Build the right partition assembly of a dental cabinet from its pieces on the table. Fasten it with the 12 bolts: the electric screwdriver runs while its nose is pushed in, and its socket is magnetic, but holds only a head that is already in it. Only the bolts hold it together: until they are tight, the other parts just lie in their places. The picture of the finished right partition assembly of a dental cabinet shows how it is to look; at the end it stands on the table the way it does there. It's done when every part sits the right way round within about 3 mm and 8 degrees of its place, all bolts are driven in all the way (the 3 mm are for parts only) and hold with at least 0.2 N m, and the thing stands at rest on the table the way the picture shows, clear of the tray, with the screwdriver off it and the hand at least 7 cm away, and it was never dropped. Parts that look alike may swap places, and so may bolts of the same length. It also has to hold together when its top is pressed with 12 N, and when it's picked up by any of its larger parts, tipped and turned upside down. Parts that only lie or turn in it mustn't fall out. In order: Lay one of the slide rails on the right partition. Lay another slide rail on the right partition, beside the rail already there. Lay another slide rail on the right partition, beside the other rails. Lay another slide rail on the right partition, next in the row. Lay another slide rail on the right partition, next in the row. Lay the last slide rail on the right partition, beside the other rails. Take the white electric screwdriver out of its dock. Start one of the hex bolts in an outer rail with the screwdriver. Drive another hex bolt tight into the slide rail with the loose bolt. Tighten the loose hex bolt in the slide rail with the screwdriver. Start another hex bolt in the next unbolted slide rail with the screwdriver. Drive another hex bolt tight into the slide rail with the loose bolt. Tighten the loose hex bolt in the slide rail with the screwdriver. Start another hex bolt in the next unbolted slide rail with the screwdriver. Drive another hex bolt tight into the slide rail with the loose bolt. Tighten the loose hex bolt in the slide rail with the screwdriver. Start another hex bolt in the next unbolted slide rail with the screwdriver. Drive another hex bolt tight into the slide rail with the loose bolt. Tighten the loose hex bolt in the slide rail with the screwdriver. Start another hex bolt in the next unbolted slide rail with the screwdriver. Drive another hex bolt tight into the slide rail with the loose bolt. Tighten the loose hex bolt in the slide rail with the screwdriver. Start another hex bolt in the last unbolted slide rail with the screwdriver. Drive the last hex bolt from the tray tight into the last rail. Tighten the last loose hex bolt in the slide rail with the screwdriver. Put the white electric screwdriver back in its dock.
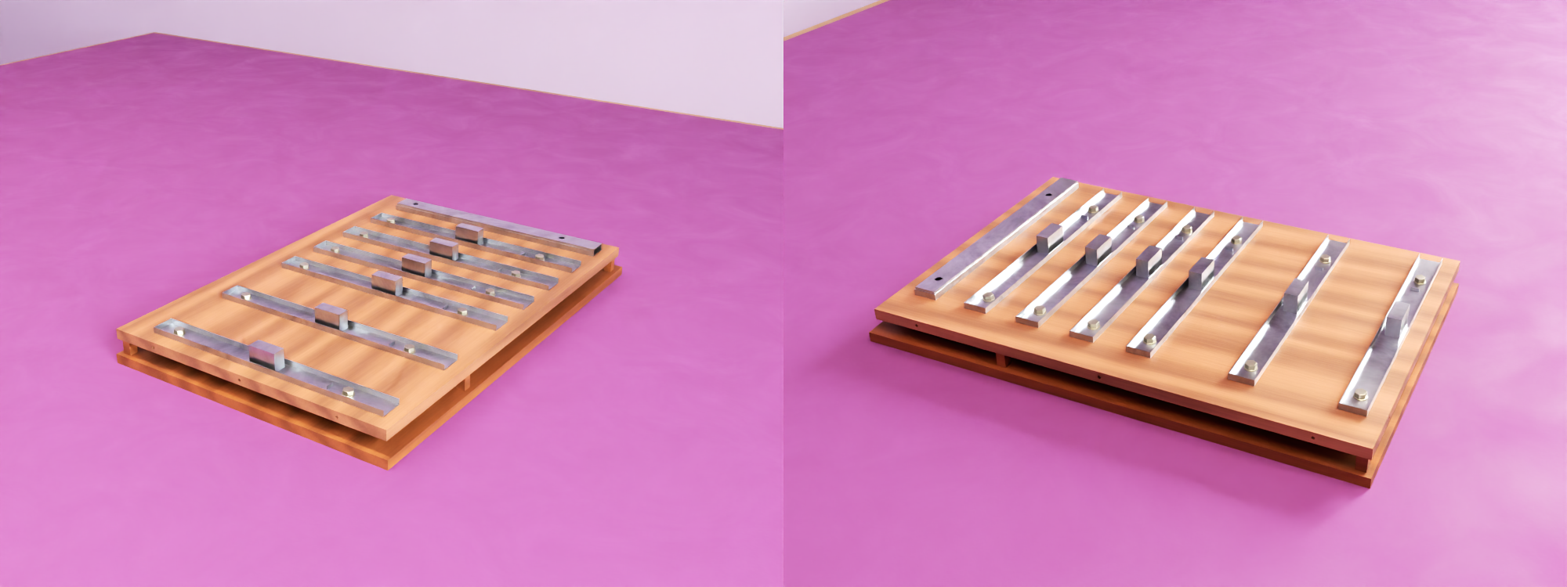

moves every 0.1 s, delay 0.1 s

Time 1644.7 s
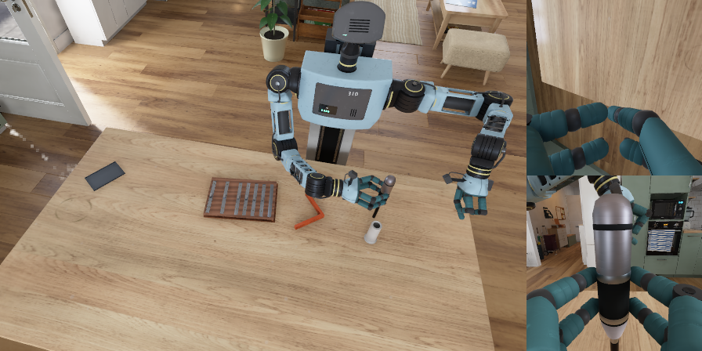C551 R601725412598500481481501402026t518478630i519520630m481520631r481478630e524751490 L655721388494588454511547588000t501500632i519487605m481487606r481513606e700688479

R503531497
R501538500
R500543501e496503504
R499544501
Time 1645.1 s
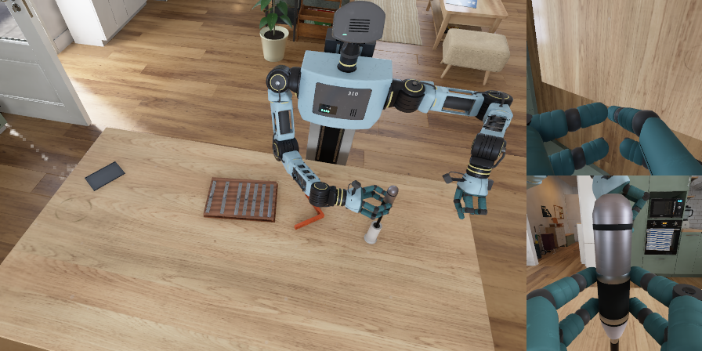C551 R604734409598500480480500402026t518478630i519520630m481520631r481478630e525750490 L655721388494588453511547588000t501500632i519487605m481487606r481513606e700688479

R498538501t501520493
R498529501
R499521502
R499517502
